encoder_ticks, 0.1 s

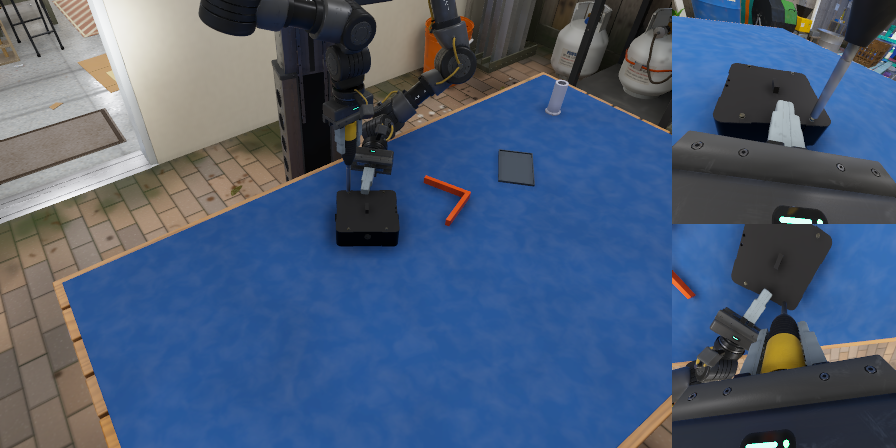R joints 90 7 -111 108 -70 -6 -11, 428 -61 201, 0 0 -100, 34 -94 0, 36. L joints 25 15 -107 81 60 -18 -144, 440 -20 63, 83 -51 -20, -52 -85 1, 0. Torso joints 851. Base. Camera 1326 -392 873, -68 22 -70, 33 94 -2
3076,2131,787,3274,1253,1978,1927,36,2331,2219,834,2975,2736,1838,414,0,851,0,0,2048

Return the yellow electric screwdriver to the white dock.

3078,2131,790,3271,1251,1984,1925,0,2333,2221,834,2972,2719,1824,421,0,851,0,0,2048
